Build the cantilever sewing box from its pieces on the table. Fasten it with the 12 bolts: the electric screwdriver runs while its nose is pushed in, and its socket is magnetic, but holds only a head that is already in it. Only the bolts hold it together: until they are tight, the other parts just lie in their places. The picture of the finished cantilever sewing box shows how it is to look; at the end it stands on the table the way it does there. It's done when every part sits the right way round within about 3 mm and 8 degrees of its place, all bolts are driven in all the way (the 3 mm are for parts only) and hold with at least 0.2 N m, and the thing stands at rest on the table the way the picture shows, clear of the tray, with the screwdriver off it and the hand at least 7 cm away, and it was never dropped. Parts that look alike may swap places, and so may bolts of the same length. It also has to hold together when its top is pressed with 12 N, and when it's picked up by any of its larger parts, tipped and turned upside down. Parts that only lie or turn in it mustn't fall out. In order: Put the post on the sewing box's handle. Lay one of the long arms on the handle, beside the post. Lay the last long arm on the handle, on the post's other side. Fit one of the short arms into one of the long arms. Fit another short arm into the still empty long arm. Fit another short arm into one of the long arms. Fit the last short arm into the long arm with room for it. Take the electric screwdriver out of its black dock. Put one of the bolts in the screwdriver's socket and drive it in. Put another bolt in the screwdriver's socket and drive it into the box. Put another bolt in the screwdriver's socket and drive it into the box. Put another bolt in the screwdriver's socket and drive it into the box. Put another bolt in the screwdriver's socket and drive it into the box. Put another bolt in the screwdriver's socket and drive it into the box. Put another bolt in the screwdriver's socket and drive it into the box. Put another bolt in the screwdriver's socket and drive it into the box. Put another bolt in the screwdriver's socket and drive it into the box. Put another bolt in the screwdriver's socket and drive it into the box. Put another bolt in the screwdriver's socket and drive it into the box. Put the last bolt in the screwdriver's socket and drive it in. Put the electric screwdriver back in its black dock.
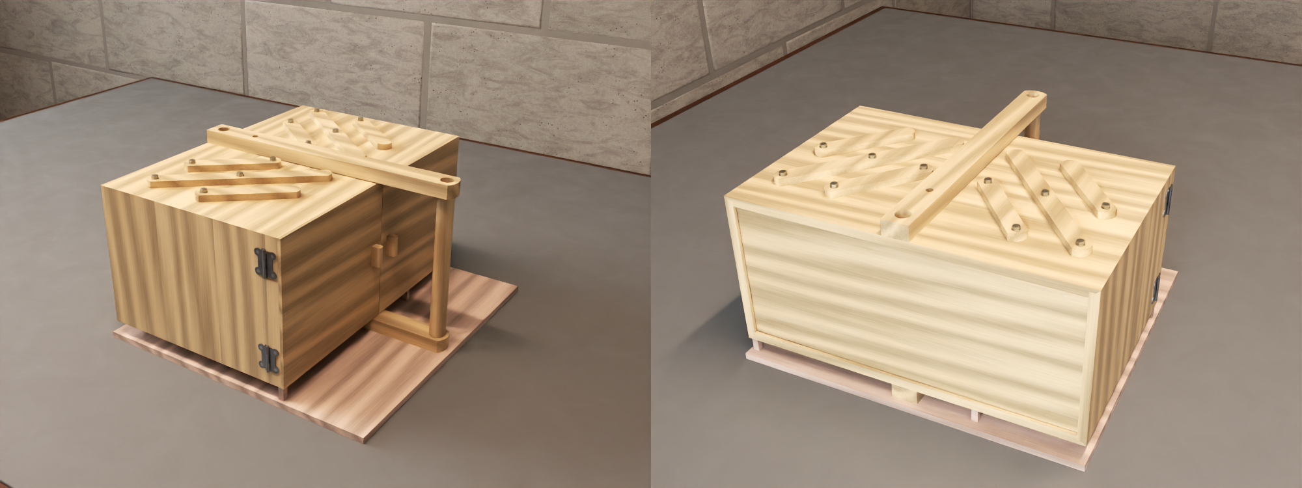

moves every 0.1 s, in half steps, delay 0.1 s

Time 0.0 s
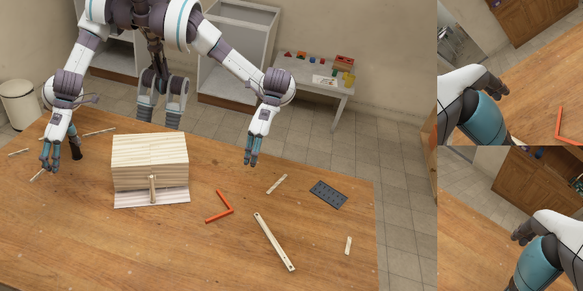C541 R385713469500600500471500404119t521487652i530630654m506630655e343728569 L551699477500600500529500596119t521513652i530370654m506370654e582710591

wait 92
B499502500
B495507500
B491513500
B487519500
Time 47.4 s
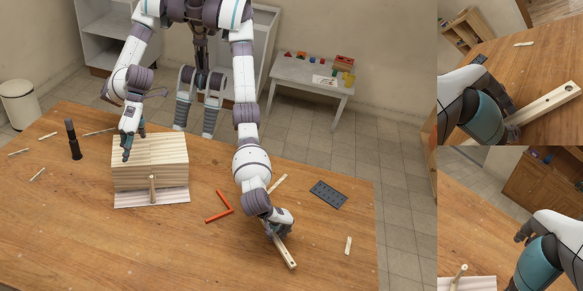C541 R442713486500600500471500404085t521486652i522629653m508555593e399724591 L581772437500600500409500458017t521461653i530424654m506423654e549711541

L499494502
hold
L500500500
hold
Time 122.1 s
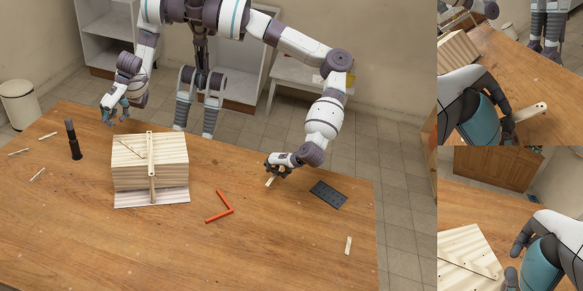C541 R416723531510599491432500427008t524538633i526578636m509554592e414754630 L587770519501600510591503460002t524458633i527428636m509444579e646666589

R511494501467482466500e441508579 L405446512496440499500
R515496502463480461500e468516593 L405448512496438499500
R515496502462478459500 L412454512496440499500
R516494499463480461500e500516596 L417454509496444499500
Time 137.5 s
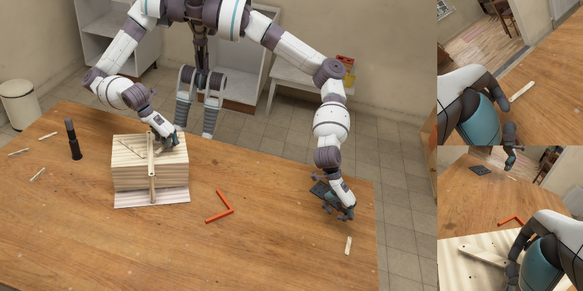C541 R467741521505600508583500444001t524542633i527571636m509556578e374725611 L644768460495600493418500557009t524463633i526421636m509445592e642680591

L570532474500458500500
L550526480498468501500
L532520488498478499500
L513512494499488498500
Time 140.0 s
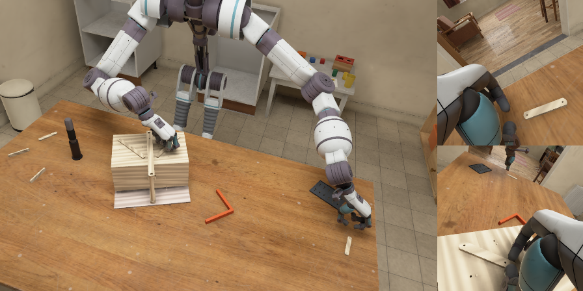C541 R467744521505600508583500444001t525542633i527571636m509556578e374726612 L659774455496600491405499530009t524463633i526421636m509445592e631693581

hold
R500502500
R498502501
R496502501
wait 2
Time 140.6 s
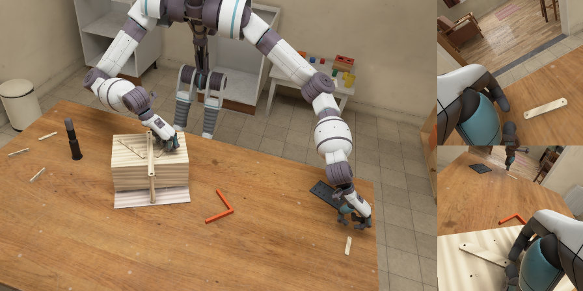C541 R467744521505600508583500444001t524542633i527572636m509556578e374726612 L659774455496600491405499530009t524463633i526421636m509445592e631694581

R500502500i501495498
R502502499
hold
hold
hold
hold
hold
Ri501496498
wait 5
Rt500503498i500497498
Rt500501500i500499500
Rt500499500i500501500
hold
Rt500498500i500502500
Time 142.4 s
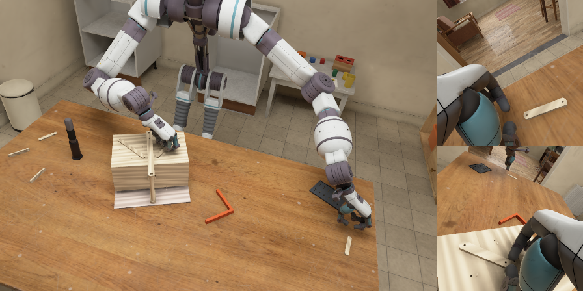C541 R467745521505600508583500444002t524541633i527572636m509556578e374726612 L659774455496600491405499530009t524463633i526421636m509445592e631693581

Rt500497500i499505500m500499504
Rt500497500i499505500m500499507
Rt500499500m500500507
Rm500500508
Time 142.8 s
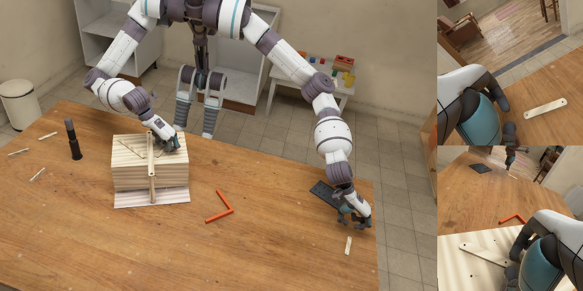C541 R467745521505600508583500444007t524538633i526577636m509555583e374726612 L659774455496600491405499530009t524463633i526421636m509445592e631693581

Rm500500507
Rm500499506
hold
R500498500
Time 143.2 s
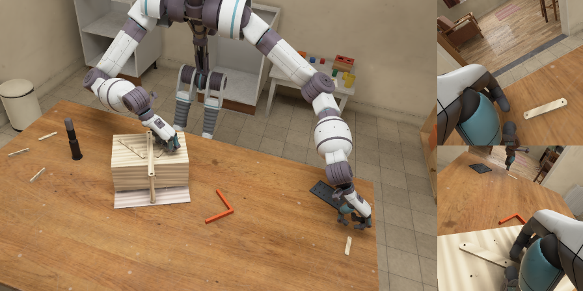C541 R467745521505600508583500444007t524539633i526577636m509554592e374726612 L659774455496600491405499530009t524463633i526421636m509445592e631693581

hold
R500494500
R500490500
R499488498
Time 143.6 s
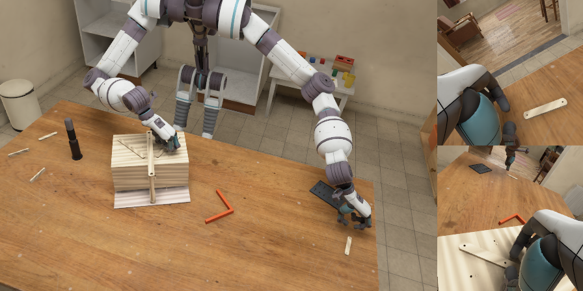C541 R467744521505600508583500444007t524539633i526577636m509554592e374726612 L659774455496600491405499530009t524463633i526421636m509445592e631693581

hold
R500498500
hold
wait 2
R497496497t500499500i500501500
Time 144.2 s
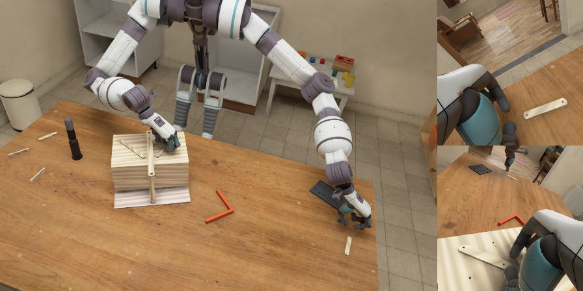C541 R467743521505600508583500444007t524539633i526577636m509554592e374725611 L659774455496600491405499530009t524463633i526421636m509445592e631693581

R491486492
R483476484
R472470477
R463464469
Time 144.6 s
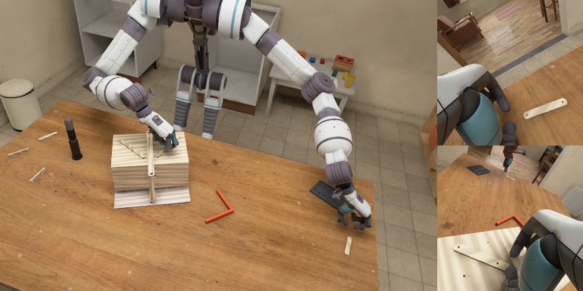C541 R465739519505600508583500444008t524538633i526578636m509554592e374724610 L659774455496600491405499530009t524463633i526421636m509445592e631693581

R455460462
R457460461
R460468466
R471474473
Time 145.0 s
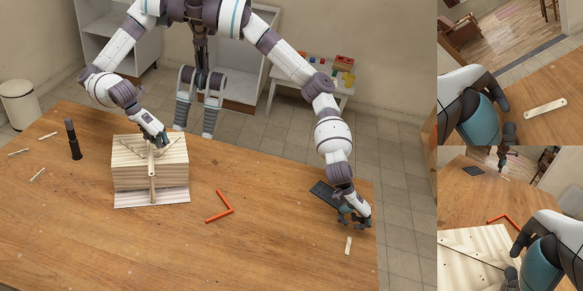C541 R456731511505600508583500444008t524538633i526578636m509554592e371719606 L659774455497600491405499530009t524463633i526421636m509445592e631693581

R480482481
R491488490
R495496497
hold
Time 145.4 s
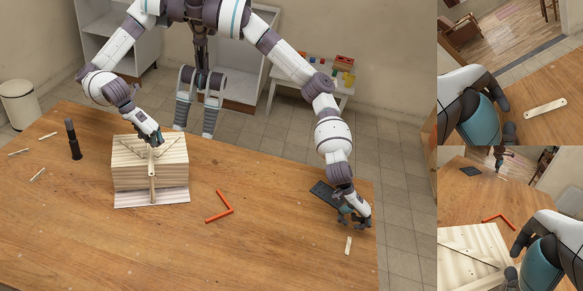C541 R453728508505600508583500444008t524538633i526578636m509554592e370715604 L659774455496600491405499530009t524463633i526421636m509445592e631693581

hold
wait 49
L499500496
L498504488
L497508476499502498500
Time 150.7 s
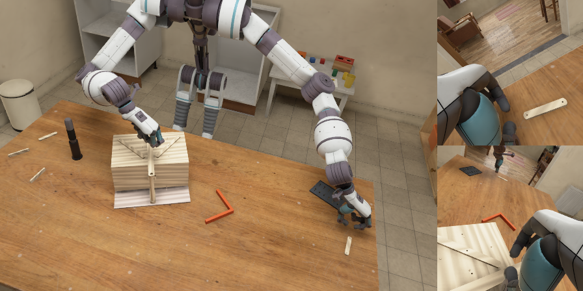C541 R452728508505600508583500444008t524538633i526578636m509554592e370715604 L659774454496600491405499530009t524463633i526421636m509445592e631694581

L495514464499502496500
L492518452498502494500
L490524447498500492500
L489526451
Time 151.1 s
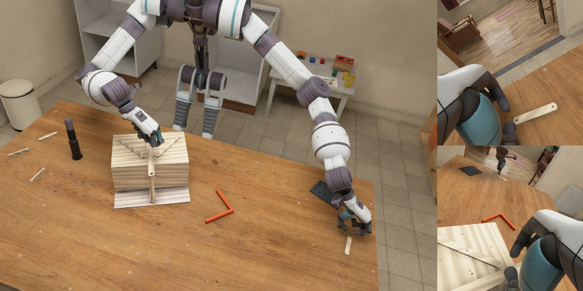C541 R452728508505600508583500444008t524538633i526578636m509554592e370715604 L658777448498600491405501531009t524463633i526421636m509445592e624697574

L490524461496500495500
L494520475
L498518486
L500516494
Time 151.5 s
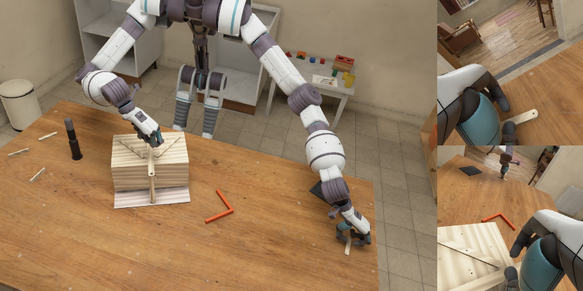C541 R452728508505600508583500444008t524538633i526578636m509554592e370715604 L656782439501599490405504531009t524463633i526421636m509445592e614700565

L499514498499500498500
L500512500
L501508502
hold
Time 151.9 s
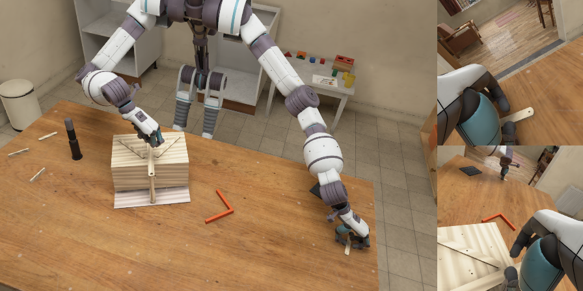C541 R452728508505600508583500444008t524538633i526578636m509554592e370715604 L656785438502599490405505531009t524463633i526421636m509445592e611701563

hold
L502500499
hold
hold
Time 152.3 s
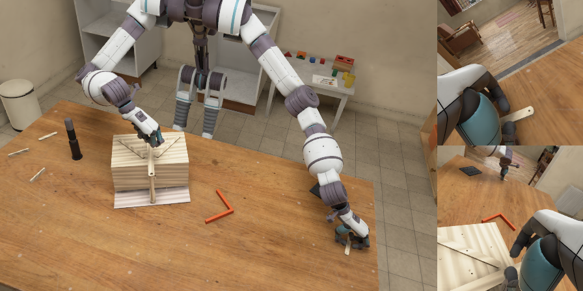C541 R452728508505600508583500444008t524538633i526578636m509554592e370715604 L657785439502599489405505531009t524463633i526421636m509445592e611701563

Lt500499500i500502500
Lt500496500i501505500
L500498500i501505500
Lt500496500i501505500
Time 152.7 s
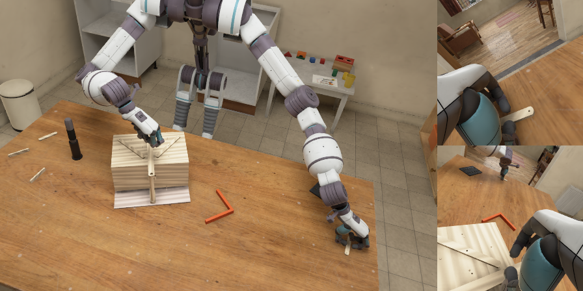C541 R452728508505600508583500444008t524538633i526578636m509554592e370715604 L657785439502599489405505531006t524461633i527424636m509445592e611701563

Lt500497500i500504500
hold
Lt500501500i500501500
Lt500500499i500502498
Lt500498498i501504497m500500497
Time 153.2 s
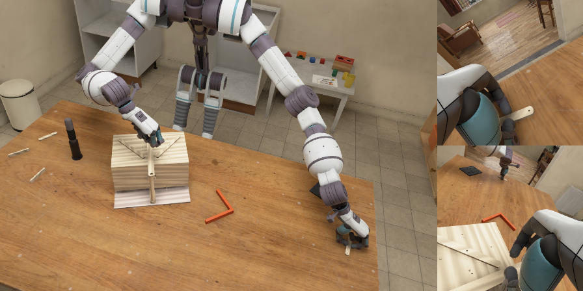C541 R452728508505600508583500444008t524538633i526578636m509554592e370715604 L657785438502599489405505531001t524458633i527427636m509445592e611701563

Lt501495498i501505497m500501496
hold
L499498498i501505498m500500496
L499494498m500500496
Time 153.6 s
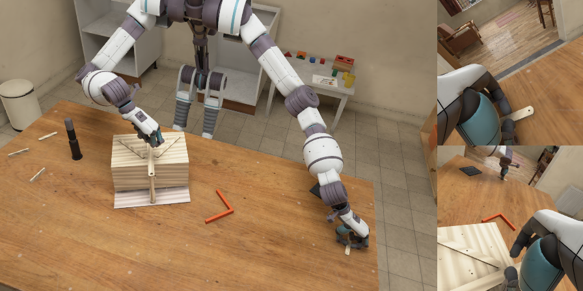C541 R452728508505600508583500444008t524538633i526578636m509554592e370715604 L657785439502599489405505531001t524458633i527428635m509446589e611701563

L500486500m500500496e516492505
L501476502m500500496
L501468502m500500496
L500460500m500500496
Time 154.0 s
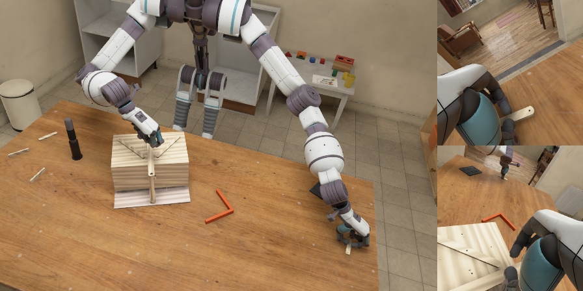C541 R452728508505600508583500444008t524538633i526578636m509554592e370716603 L657783439502599490405505531001t525458633i527428635m509446584e613700564

L501464502
L501476502m500499498
L500486500m500499498
Lm500498498
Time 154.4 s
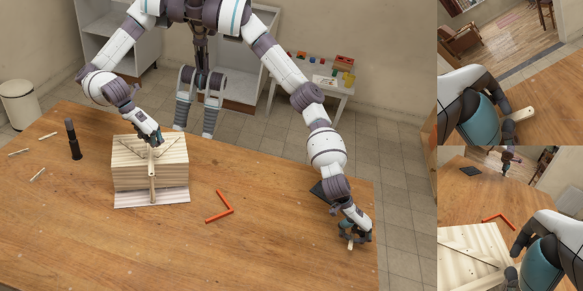C541 R452728508505600508583500444008t524538633i526578636m509554592e370716603 L656775439502599489405505531001t525458633i527428635m509446580e617698566

hold
hold
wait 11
R500498500
R494494502499502498500 L493496504501502502500
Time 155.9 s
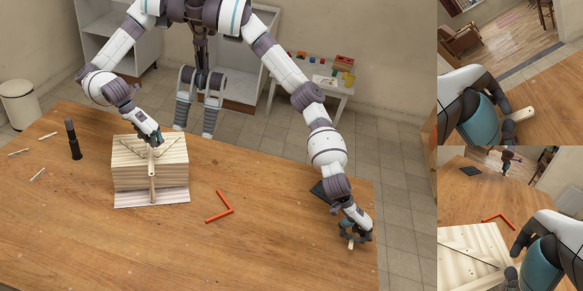C541 R452728508505600508583500444008t524538633i526578636m509554592e370716603 L656775439502599489405505531002t525458633i527428635m509444578e617698566

R487486506496502495500 L480492508501502504500t500494497
R476476516493504492500 L462486518502504508500
R465466521490506486500 L445480525503504510500
R452454527486506481500 L431470534504506513500
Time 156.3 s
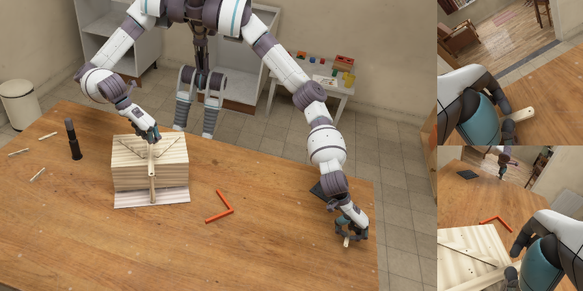C541 R449724510509599505581495442008t524538633i526578636m509554592e367716606 L651773441498600490406501533002t524458633i527428635m509444578e620697569

R442444528485508477500 L417468538505506517500e538484536
R439438531484508476500 L414466539506506519500
R439438531484508474500 L412468540506508519500
R438438530482508474500 L412468540508508519500
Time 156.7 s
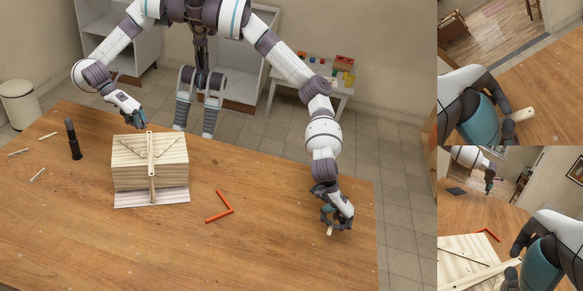C541 R438712515525597492576475440008t524538633i526578636m509554592e359718620 L634767449487599493407491537002t524458633i527428635m509444578e627695576

R438440529484508476500 L410468540508508519500
R444446528487508479500 L410468540508508519500e520482517
R453456525488506483500 L409470538506508521500
R465468517491504486500 L413470537506508521500
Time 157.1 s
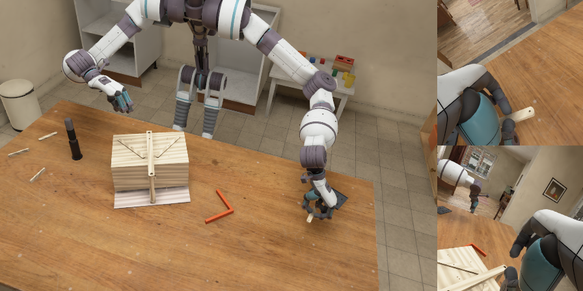C541 R427700521539590480567457439008t524538633i526578636m509554592e352720634 L615760457476597498411479541002t524458633i527428635m509444578e632692582

R478480509495504491500 L414470535508508519500
R489492504 L414470535508508519500
R496498499499500498500 L412470535506508519500
L411470538506508519500
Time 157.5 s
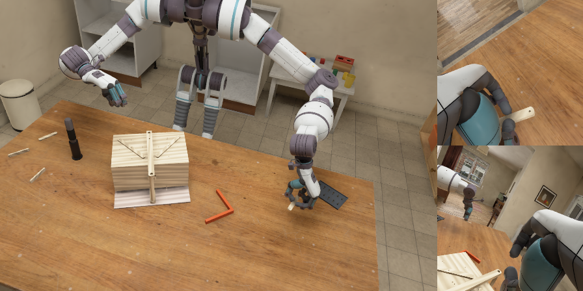C541 R423696523543587476563452439008t524538633i526578636m509554592e351720640 L596754465464593503417467545002t524458633i527428635m509444578e635691584

L411470536508508519500e500500500
L410468534508508519500
L410468534506508519500
L409468536506508519500
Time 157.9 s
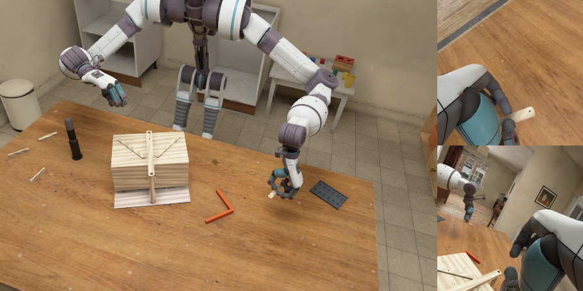C541 R423696522544587476563451440008t524538633i526578636m509554592e351721640 L577747473453588508424455548002t524458633i527428635m509444578e635691585

L409468538506508519500t501495498
L409466538506508519500
L410468540508506519500
L410468540508508519500
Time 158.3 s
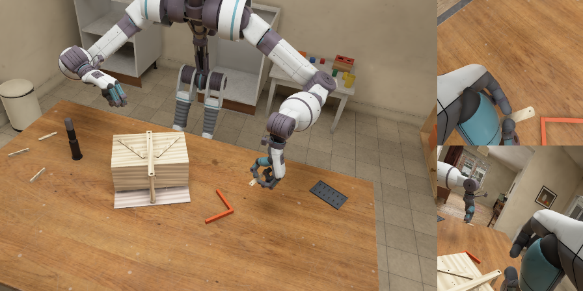C541 R423696522544587476563451440008t524538633i526578636m509554592e351721640 L558741481443581514433445550002t524458633i527428635m509444578e633694585

L410470542506508519500
L412472542506508519500e486518494
L412472542506508519500
L412470542506508519500
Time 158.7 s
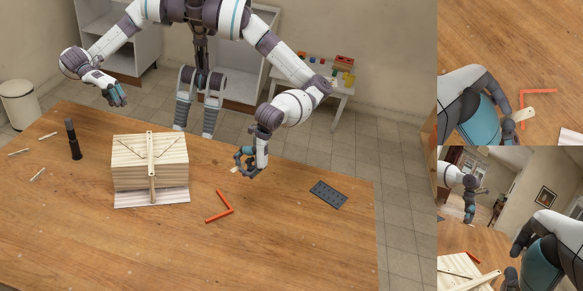C541 R423696522544587476563451440008t524538633i526578636m509554592e351721640 L540734490435573520443435550002t524458633i527428635m509444578e630698583

L412472542506508519500
R500500500 L412470540506508519500
L411470538505508517500
L409468538505508517500
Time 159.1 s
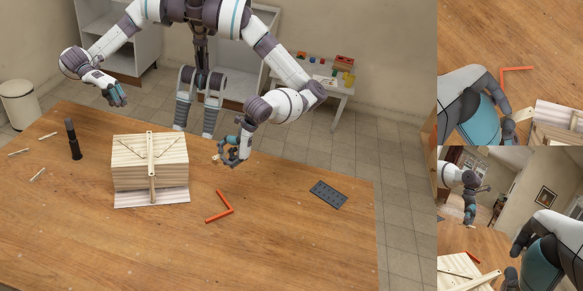C541 R423696522544587476563451440008t524538633i526578636m509554592e351721640 L521728499427563526454427551002t524458633i527428635m509444578e625703581

L411470538505508517500
L409468538506508519500
L407470539506508519500
L407470539506506519500
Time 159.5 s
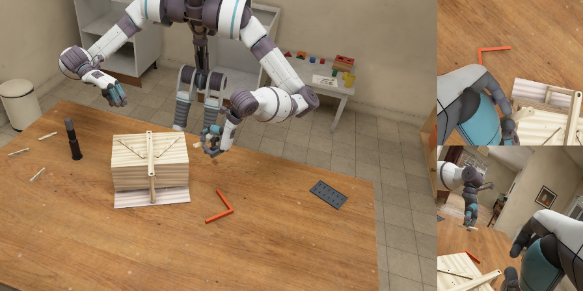C541 R423696522544587476563451440008t524538633i526578636m509554592e351720640 L502721507422553532466420550002t524458633i527428635m509444578e617710577

L411472538505506517500
L411472536505508517500
L409472536505508517500
L409472536505508517500
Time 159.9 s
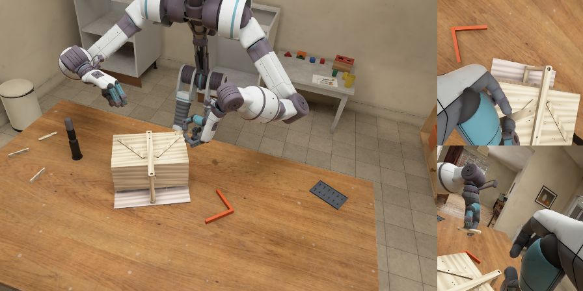C541 R423696522544587476563451440008t524538633i526578636m509554592e351720640 L483715515418542538479415549002t524458633i527428635m509444578e606717573

L409472536506508519500
L411468538506508519500
L414470539505506517500
L421472535505506515500t501494497
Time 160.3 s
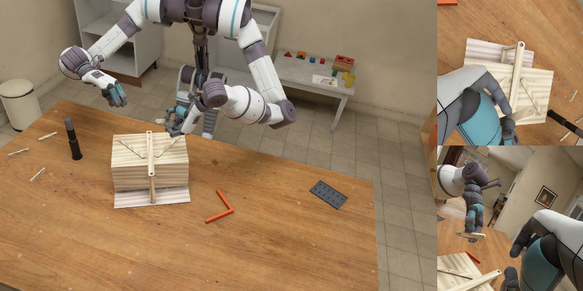C541 R423696522544587476563451440008t524538633i526578636m509554592e351720640 L464708523415530544492411546002t524458633i527428635m509444578e593724569

L430478530504506513500
L448486522503504510500
L467490514502502508500
L485494507i501506498
